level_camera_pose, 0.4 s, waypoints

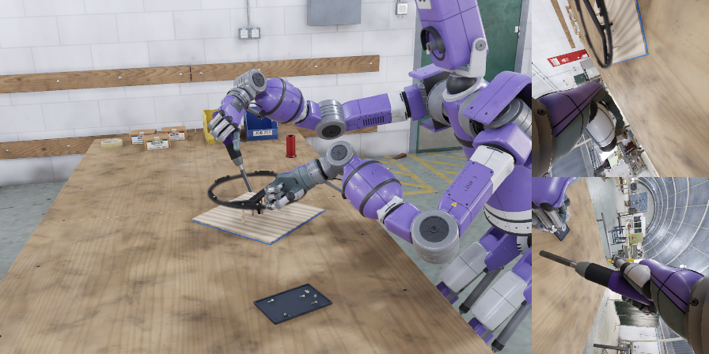R -157 336 1267, -71 65 -27, 22 -16 -96, 0, tips 66 96 79, 21 40 86, 5 32 75, -11 26 59. L -15 486 1188, -74 41 -53, 48 -23 -85, 0, tips 18 -39 106, 19 -51 108, 7 -45 62, -10 -43 56. Base. Camera 646, -1 32 95, 100 4 0
R461584567429565473522484404000t500500500i500500500m500500500r500500500 L496621547426541447548477415000t500500500i500500500m500500500r500500500 B500500500

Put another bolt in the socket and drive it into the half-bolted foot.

R469586551439572466528479406000t498500501i500499492m501502491r500504494 L501626550414534461529470409000t502488494i503512492r500501500
